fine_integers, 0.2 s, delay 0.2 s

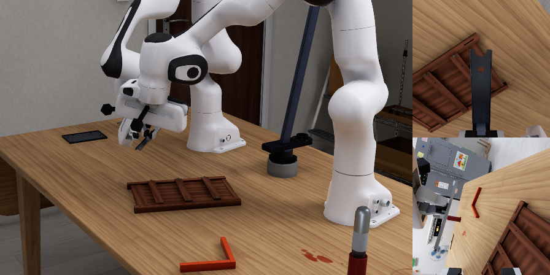R 462 -133 190, 32 89 -32, 23 -40 -89, 34. L 506 10 223, -1 -21 -98, 60 -78 16, 7. Camera 1359 1529 774, -54 -78 -31, -83 56 2
46159,-13305,18957,-19285,-106,-4770,3400,50580,1047,22308,27932,9307,-1070,682

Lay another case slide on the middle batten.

49715,-22357,18049,-20586,-4068,-6597,3400,49809,104,26608,25433,15632,-1570,13
